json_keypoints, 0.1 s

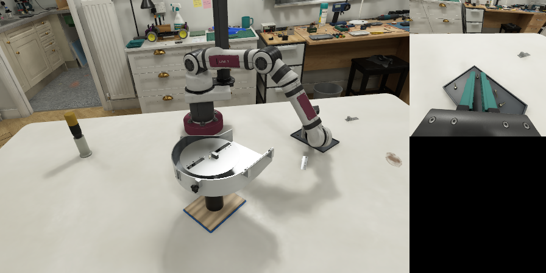R 116 419 16, -85 23 -47, 26 96 0, 11. Camera 993 50 613, -83 -4 -56, 1 100 -9
{"arm": {"points": [218.7, 391.0, 72.3, 112.3, 403.8, 16.1, 120.5, 433.8, 16.1]}}

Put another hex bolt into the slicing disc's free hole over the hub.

{"arm": {"points": [218.4, 390.9, 71.6, 113.6, 409.0, 15.1, 118.8, 428.3, 15.1]}}
